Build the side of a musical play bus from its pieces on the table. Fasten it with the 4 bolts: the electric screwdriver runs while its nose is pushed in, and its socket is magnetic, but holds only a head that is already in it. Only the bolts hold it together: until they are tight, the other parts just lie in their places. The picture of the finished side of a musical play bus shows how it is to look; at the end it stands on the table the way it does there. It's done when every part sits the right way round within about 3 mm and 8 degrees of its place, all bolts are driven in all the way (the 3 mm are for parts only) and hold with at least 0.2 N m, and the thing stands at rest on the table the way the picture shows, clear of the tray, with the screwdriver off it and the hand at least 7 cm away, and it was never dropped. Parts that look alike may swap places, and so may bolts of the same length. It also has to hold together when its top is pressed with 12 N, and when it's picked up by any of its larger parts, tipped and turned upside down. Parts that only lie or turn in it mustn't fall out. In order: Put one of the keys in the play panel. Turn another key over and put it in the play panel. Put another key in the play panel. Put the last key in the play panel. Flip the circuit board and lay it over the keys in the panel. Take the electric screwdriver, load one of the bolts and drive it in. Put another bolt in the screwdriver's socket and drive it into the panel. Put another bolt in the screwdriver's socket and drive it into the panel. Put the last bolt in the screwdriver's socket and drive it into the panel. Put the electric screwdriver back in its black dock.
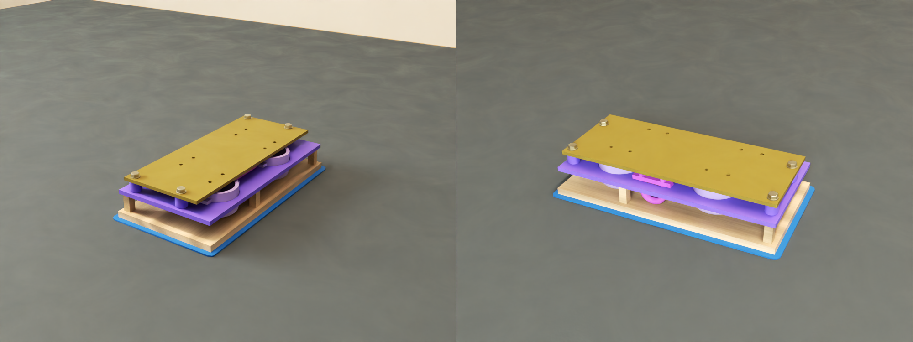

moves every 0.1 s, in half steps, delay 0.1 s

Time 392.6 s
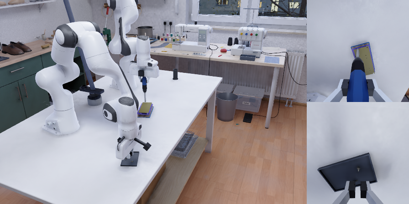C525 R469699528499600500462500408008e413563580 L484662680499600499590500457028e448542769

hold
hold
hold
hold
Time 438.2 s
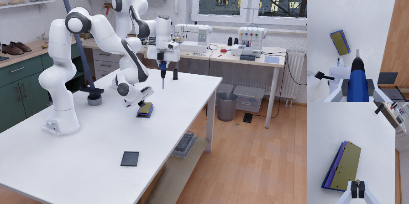C525 R482681650530561573583445512001e407551610 L516629656498600498590501457028e458545757

R496508555447466486500 L565494585
R494510556449462490500 L565496588
R491512558448458492500 L561496590
R493512557450456493500 L552500586
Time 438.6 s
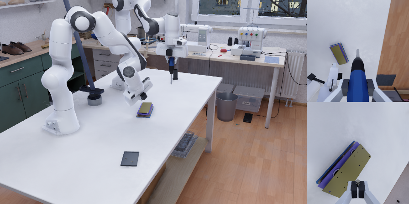C525 R480682661519584551569451553001e406551619 L529628674498600498590501457028e457543764

R493512554456458495500e500508553 L544500579
R492512552460458497500e489506563 L540502576
R490514556460456502500e487508567 L538504582
R486518553459456504500 L538506589
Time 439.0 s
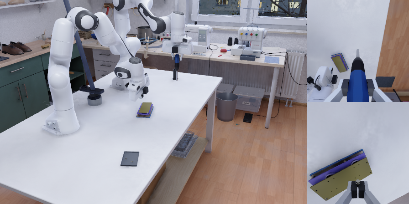C525 R479685672508596527546473585001e406552629 L539628691498600498590500457028e455542770

R485524543463460504500 L535508597
R488528532472466504500 L532508603
R490528524481476503500 L528512604
R494524517489486504500 L523514599
